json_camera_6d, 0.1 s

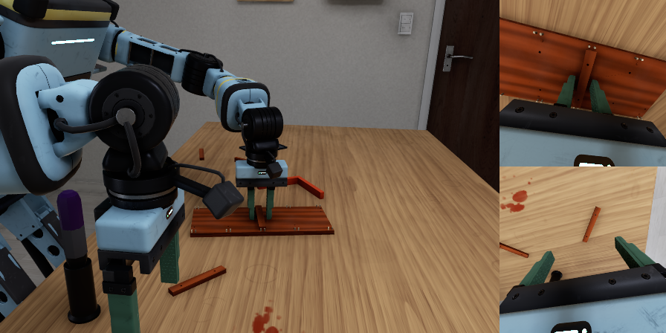R -102 144 439, -1 95 32, -13 31 -94, 110. L 24 107 956, -1 95 33, -100 1 -6, 27. Base. Camera 431, 1 -95 -32
{"right": {"position": [-0.102, 0.144, 0.439], "rotation": [0.992, 0.052, -0.118, -0.128, 0.315, -0.940], "gripper": 0.110}, "left": {"position": [0.024, 0.107, 0.956], "rotation": [0.063, 0.325, -0.944, -0.998, 0.011, -0.063], "gripper": 0.027}, "base": [0.000, 0.000, 0.000]}

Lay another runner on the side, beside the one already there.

{"right": {"position": [-0.102, 0.144, 0.440], "rotation": [0.992, 0.052, -0.117, -0.128, 0.315, -0.941], "gripper": 0.110}, "left": {"position": [0.024, 0.104, 0.955], "rotation": [0.064, 0.324, -0.944, -0.998, 0.010, -0.065], "gripper": 0.027}, "base": [0.000, 0.000, 0.000]}
